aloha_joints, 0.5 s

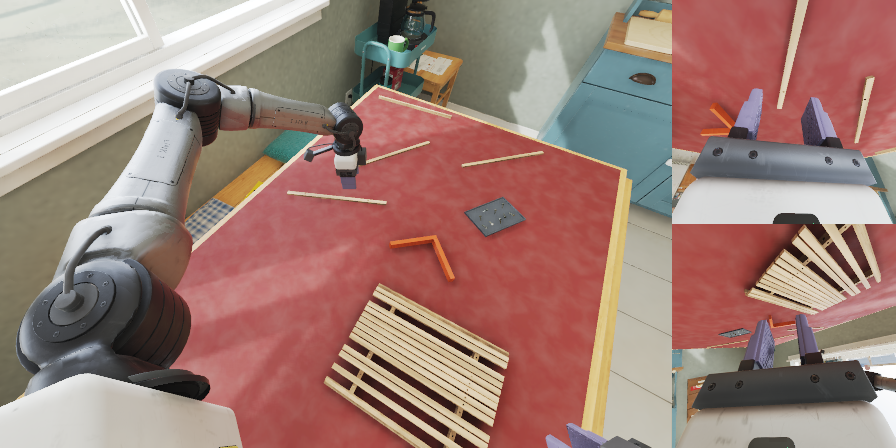R joints 88 43 -101 111 100 -48 -22, 479 -89 177, 0 55 -83, -99 10 7, 30. L joints 91 76 -113 83 -83 61 -30, 483 575 104, 11 -8 -99, 57 82 0, 50. Torso joints 387. Base. Head 64 54. Camera 192 66 687, 25 53 -81, 90 -43 0
[1.590, 1.324, -1.977, 1.442, -1.440, 1.070, -0.529, 0.53, 1.528, 0.758, -1.759, 1.936, 1.747, -0.844, -0.392, 0.32, 0.387, 0.000, 0.000, 0.000, 1.122, 0.943]

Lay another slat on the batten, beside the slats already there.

[1.534, 1.156, -2.081, 1.289, -1.407, 1.026, -0.505, 0.26, 1.536, 0.759, -1.756, 1.940, 1.752, -0.850, -0.388, 0.32, 0.383, 0.000, 0.000, 0.000, 1.119, 0.943]
